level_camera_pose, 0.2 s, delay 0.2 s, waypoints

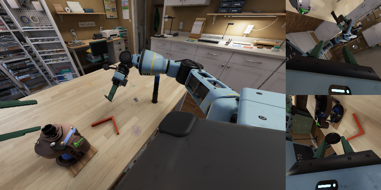R -161 314 356, -38 64 -67, -24 63 74, 47. L -299 209 160, 75 33 57, -22 -69 69, 62. Base. Head -50 40. Camera 524, 0 65 76, 100 0 0
R460579339462564433476563574047 L425552290575533557478431569062 B500500500 E500500

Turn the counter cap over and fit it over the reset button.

R452566322445533423466576556045 L432551298581517556462443573062 E501500
